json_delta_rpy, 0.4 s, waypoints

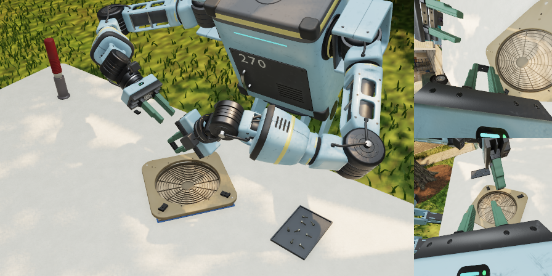R 437 -139 187, 4 88 -47, 100 -4 0, 36. L 498 -51 160, 2 -76 -65, -3 65 -76, 23. Base. Camera 1141 534 837, -64 -48 -61, -59 81 -2

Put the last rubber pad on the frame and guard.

{"right": {"position": {"x": -45.7, "y": -83.4, "z": -34.6}, "rotation": {"roll": -18.5, "pitch": 1.2, "yaw": -1.9}}, "left": {"position": {"x": 0.7, "y": -64.5, "z": -54.9}, "rotation": {"roll": 31.0, "pitch": 0.7, "yaw": 2.9}, "grip": 0.00}, "base": {"forward": 0.0, "left": -0.1, "turn_left": 0.0}}
